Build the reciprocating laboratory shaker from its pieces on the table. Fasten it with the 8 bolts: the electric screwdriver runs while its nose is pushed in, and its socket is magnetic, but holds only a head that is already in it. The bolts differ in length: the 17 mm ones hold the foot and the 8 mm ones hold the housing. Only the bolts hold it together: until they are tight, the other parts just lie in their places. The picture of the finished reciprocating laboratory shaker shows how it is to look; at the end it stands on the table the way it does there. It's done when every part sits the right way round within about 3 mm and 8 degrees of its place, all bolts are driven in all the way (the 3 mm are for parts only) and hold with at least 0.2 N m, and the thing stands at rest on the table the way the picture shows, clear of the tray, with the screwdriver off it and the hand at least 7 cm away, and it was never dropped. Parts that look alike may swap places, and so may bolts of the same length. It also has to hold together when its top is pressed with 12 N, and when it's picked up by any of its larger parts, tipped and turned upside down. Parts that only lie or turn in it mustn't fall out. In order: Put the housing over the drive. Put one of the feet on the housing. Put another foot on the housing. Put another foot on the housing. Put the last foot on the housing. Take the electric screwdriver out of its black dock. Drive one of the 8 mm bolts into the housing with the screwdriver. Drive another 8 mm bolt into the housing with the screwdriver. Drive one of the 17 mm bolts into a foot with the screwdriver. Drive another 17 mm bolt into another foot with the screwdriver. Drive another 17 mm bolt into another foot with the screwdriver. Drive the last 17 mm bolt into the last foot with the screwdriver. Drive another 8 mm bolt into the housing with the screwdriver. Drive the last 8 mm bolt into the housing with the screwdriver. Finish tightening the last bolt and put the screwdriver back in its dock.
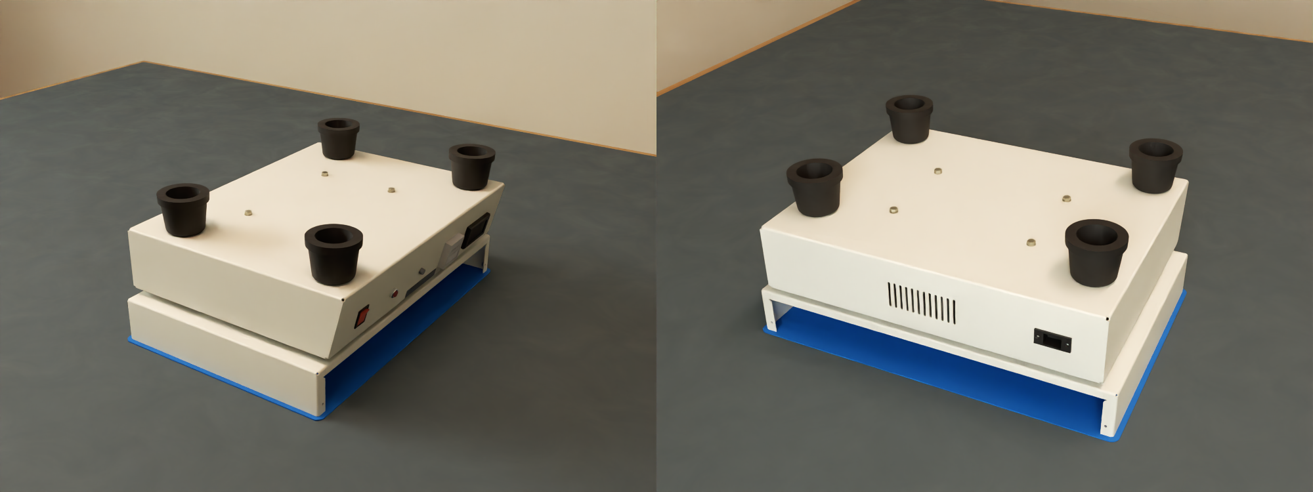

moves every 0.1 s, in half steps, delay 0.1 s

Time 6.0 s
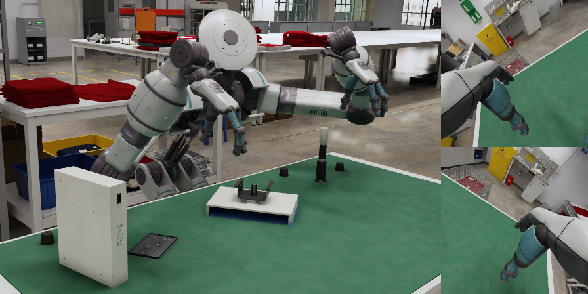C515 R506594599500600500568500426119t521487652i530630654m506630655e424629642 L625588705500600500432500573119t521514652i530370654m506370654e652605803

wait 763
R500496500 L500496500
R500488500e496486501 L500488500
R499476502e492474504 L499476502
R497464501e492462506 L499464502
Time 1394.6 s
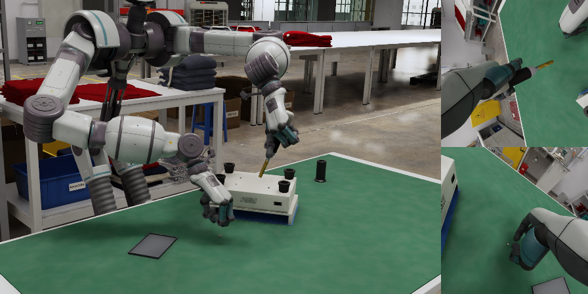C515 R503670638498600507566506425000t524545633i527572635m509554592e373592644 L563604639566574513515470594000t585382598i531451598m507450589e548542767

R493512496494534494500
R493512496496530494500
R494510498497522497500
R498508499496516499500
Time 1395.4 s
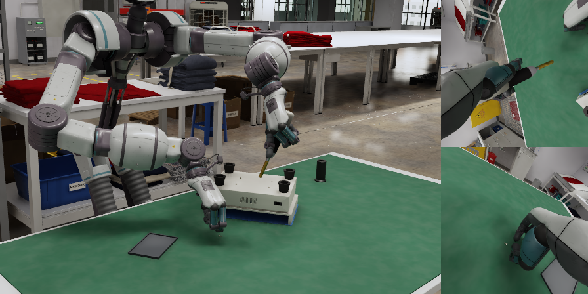C515 R502674637505600503542500409000t524545633i527572635m509554592e374598647 L563604639566574513515470594000t585382598i531451598m507450589e548542767

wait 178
R506502502500498500500
R511506504500496500500
R518512508500492500500e515500499
R520516509498492499500
R518516508498492499500
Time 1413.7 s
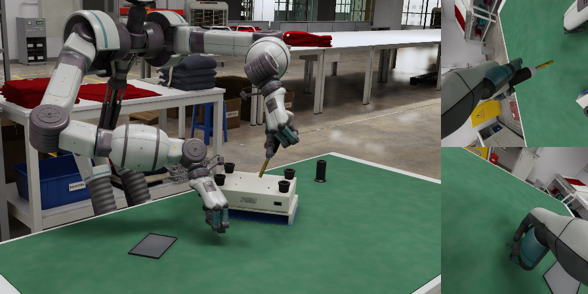C515 R505676638504600502546500411000t524545633i527572635m509554592e377599647 L563604639566574513515470594000t585382598i531451598m507450589e548542767

R515516505500494500500
R508516503
R502516501
R498514499
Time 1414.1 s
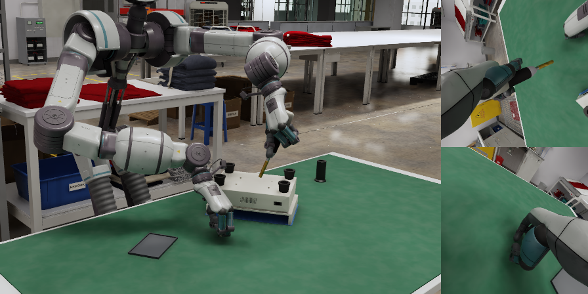C515 R507679639504600503548500412000t524545633i527572635m509554592e379600648 L563604639566574513515470594000t585382598i531451598m507450589e548542767

R498512499
R500508500
R500506500
hold
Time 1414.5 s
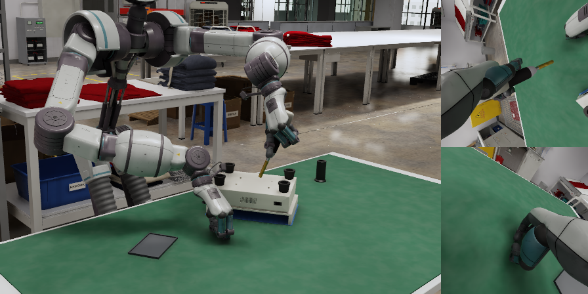C515 R507681638504600502548500412000t524545633i527572635m509554592e379601648 L563604639566574513515470594000t585382598i531451598m507450589e548542767

hold
hold
hold
Rt500499501i499501502
hold
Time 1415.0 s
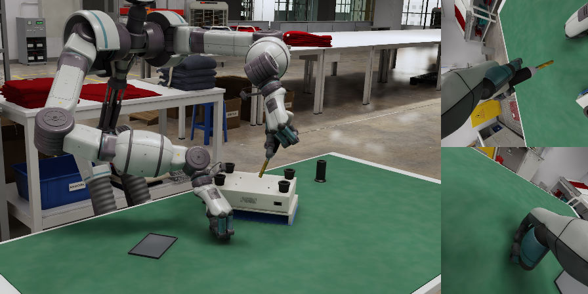C515 R507681638505600502548500412000t524544633i527572635m509554592e379601648 L563604639566574513515470594000t585382598i531451598m507450589e548542767

hold
Rt501500501
hold
hold
hold
hold
Rt500499500
hold
Ri499502501
Ri499502502
hold
hold
hold
Ri499503502
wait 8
Ri499503502
hold
hold
hold
hold
hold
hold
hold
Ri499504502
hold
hold
hold
hold
Rt500501500
hold
Ri499503502
L500500500
R500506500
Rt500499500
hold
hold
hold
hold
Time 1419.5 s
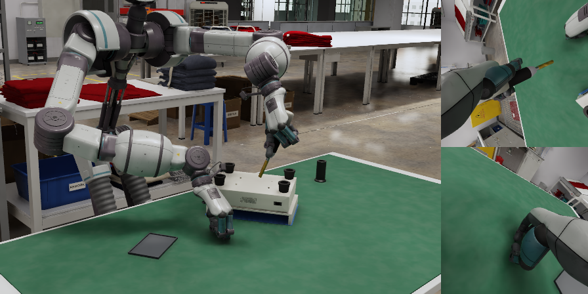C515 R507681638505600502548500412000t524544633i527572635m509554592e379601648 L563604639566574513515470594000t585382598i531451598m507450589e548542767

R500504500t500501500i500501502
Rt500505500i500496501
Ri501495500
Rt500504500i501495500
Rt500504500i501496500
Rt500500499i500499500
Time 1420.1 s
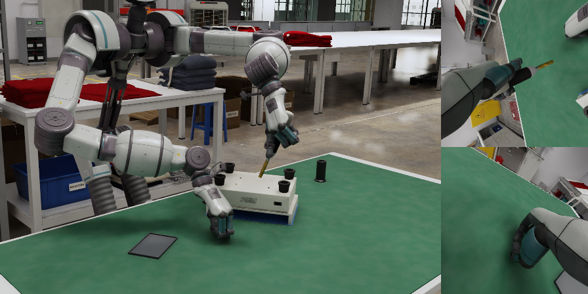C515 R507681638505600502548500412000t524549633i528568635m509554592e379601648 L563604639566574513515470594000t585382598i531451598m507450589e548542767

Rt500501499i500498499m500500497
Rt500501499i500498499m500500496
R497502501
R497500501m500500496
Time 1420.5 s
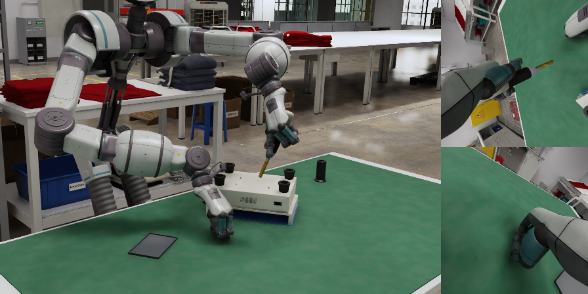C515 R507681638505600502548500412000t524550633i528566635m509554589e379601648 L563604639566574513515470594000t585382598i531451598m507450589e548542767

R497496501
R498490499m500500497
R498484499
R495478496
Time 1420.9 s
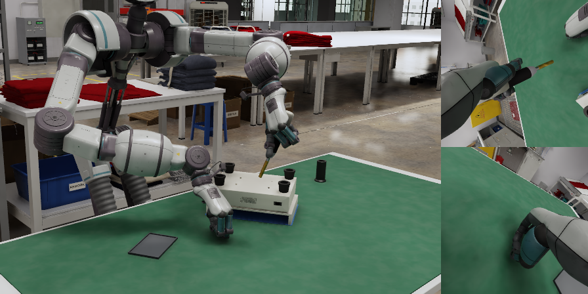C515 R507680638504600502548500412000t524550633i528566635m509554586e378601648 L563604639566574513515470594000t585382598i531451598m507450589e548542767

R487476494
R480474489
R477478488e476478490
R482486492
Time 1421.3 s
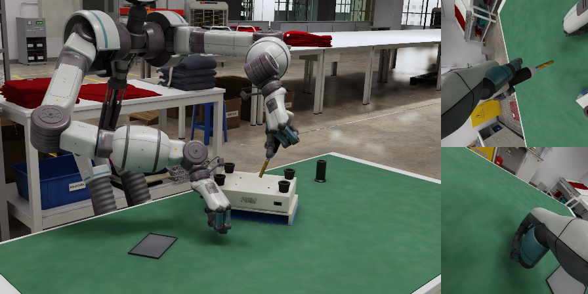C515 R504674636505600502548500412000t524550633i528566635m509554585e374598647 L563604639566574513515470594000t585382598i531451598m507450589e548542767

R492494497
hold
hold
hold
